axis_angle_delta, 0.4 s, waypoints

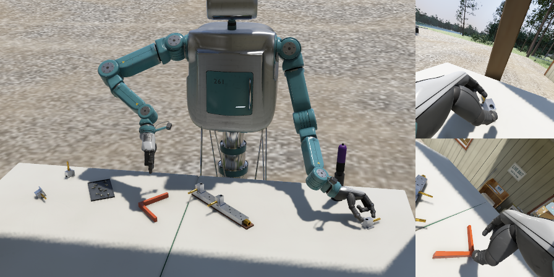R 452 -264 902, 21 4 -98, 96 18 21, 25, tips 15 19 124, 15 74 126, 7 44 74. L 505 557 795, 67 48 -57, 58 -81 0, 24, tips 15 -20 125, 15 -74 125, 6 -44 74. Base. Camera 2077 272 1841, -89 -17 -43, -18 98 -2

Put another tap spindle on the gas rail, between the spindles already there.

right position: 0.0 0.0 0.0; gripper: 2.5; thumb: 0.0 0.1 0.0; index: 0.0 0.1 0.0; middle: 0.0 0.1 -0.1
left position: 0.5 0.4 -0.4; rotation: -0.85 -0.07 -0.52 0.1; gripper: 2.4; thumb: 0.0 0.0 0.0; index: 0.0 0.0 0.0; middle: 0.0 0.0 0.0
base: 0.0 0.0 0.0
